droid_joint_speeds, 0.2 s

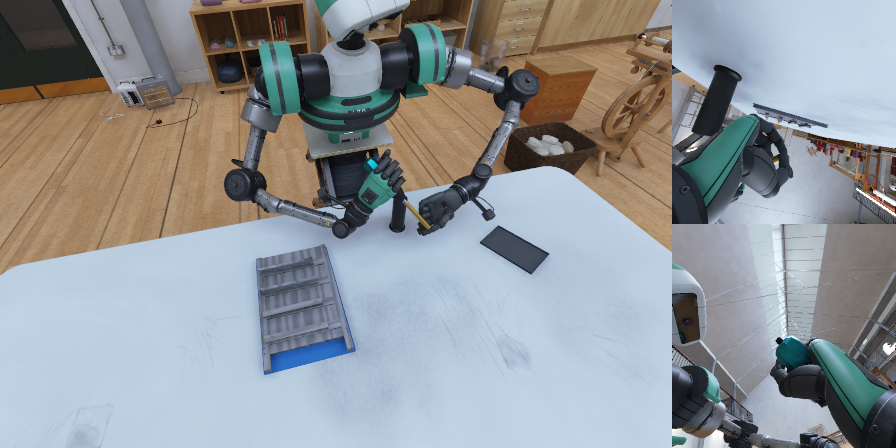R joints 32 32 -54 102 5 64 97, 338 36 251, -52 79 33, 57 3 82, 0, tips 36 65 102, 20 36 71, 6 35 71, -9 29 68, -21 28 67. L joints 53 70 -74 117 -19 19 -56, 480 81 114, 73 -66 19, 40 63 66, 0, tips 18 -41 106, 20 -53 108, 7 -45 63, -10 -43 56, -22 -41 51. Torso joints 206. Base. Camera 958 -240 694, -69 13 -71, 23 97 -5

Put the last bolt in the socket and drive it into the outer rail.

[0.00, 0.00, 0.00, 0.00, 0.00, 0.00, 0.00, 1.00, 0.000, 0.000, 0.000, 0.000, 0.000, 0.000, 0.000, 0.000, 0.000, 0.000, 0.000, 0.000, 0.000, 0.000, 0.000, 0.00, -0.01, 0.00, -0.01, -0.01, -0.01, 0.00, 1.00, 0.000, 0.000, 0.000, 0.000, 0.000, 0.000, 0.000, 0.000, 0.000, 0.000, 0.000, 0.000, 0.000, 0.000, 0.000, 0.000, 0.000, 0.000, 0.00]
